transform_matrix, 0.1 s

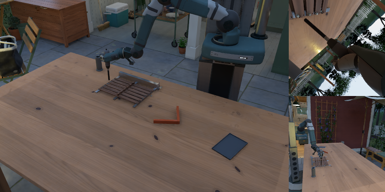R 124 -704 178, -49 -87 -12, 87 -48 -10, 0, tips 35 63 103, 20 37 68, 5 35 70. Base. Camera 1469 41 880, -79 -28 -55, -32 95 -1
matrix: -0.032 0.873 -0.487 0.124 0.150 -0.477 -0.866 -0.704 -0.988 -0.100 -0.115 0.178; gripper: 0.000; thumb: 0.035 0.063 0.103; index: 0.020 0.037 0.068; middle: 0.005 0.035 0.070
base: 0.000 0.000 0.000

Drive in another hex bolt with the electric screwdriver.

matrix: -0.033 0.877 -0.479 0.131 0.149 -0.469 -0.870 -0.704 -0.988 -0.100 -0.116 0.178; thumb: 0.035 0.065 0.102; index: 0.020 0.046 0.058; middle: 0.007 0.043 0.055
